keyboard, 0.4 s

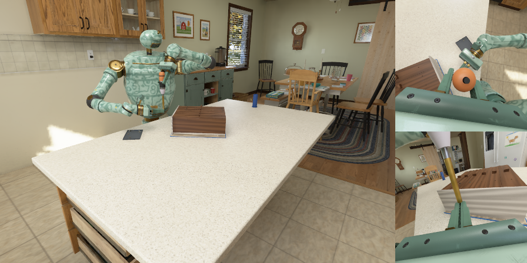R -224 366 1355, 93 14 35, 36 0 -93, 2. L -216 185 1357, -34 86 -39, -75 0 66, 35. Base. Camera 1240, 0 35 94, 100 0 0

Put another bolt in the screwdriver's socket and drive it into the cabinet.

R> s1 z15 L> x35
